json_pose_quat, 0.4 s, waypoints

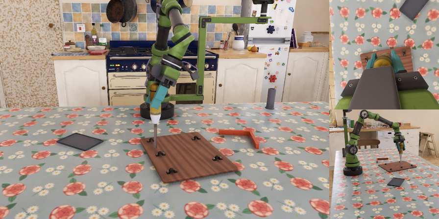R 439 -41 193, 11 -43 -90, -98 -22 -1, 41. Camera 1259 -83 433, -95 9 -31, 9 100 1
{"arm": {"position": [0.439, -0.041, 0.193], "rotation": [0.136, 0.759, -0.610, 0.181], "gripper": 0.041}}

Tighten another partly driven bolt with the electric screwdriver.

{"arm": {"position": [0.440, -0.041, 0.193], "rotation": [0.130, 0.758, -0.611, 0.187], "gripper": 0.001}}
